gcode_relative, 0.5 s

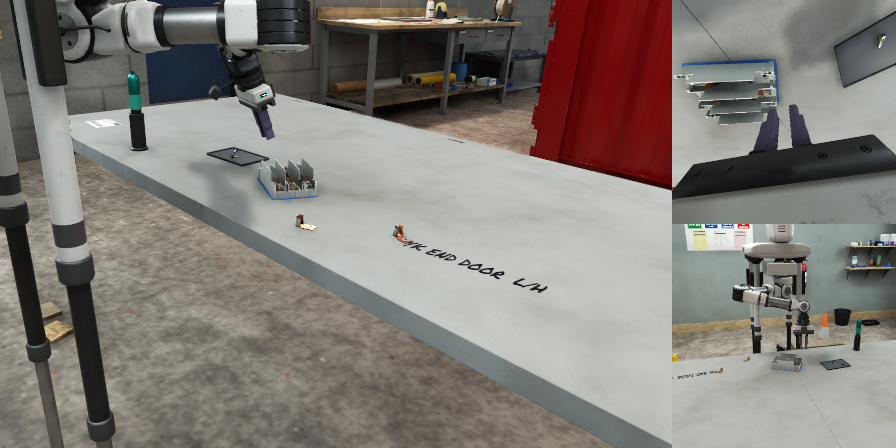R 662 21 871, 32 -7 -95, 22 97 0, 16. Base. Camera -194 -1081 1210, 65 65 -38, 72 -70 4

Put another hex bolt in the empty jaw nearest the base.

G91 G1 X-2.9 Y113.8 Z-8.6 A-3.2 B-14.8 C9.9 S16.4
